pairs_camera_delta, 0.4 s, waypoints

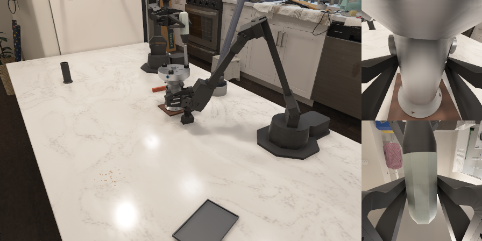R 21 -369 1082, 68 45 -58, 73 -32 61, 34. L -27 -122 1191, -41 -33 85, 91 -20 36, 60. Camera 565, 0 -87 -49

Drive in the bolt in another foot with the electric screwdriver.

R: position x=+3 y=+2 z=-2 rotation rx=+1.0 ry=-1.0 rz=+0.6 grip=-5 | L: position x=+0 y=+0 z=+0 grip=-4
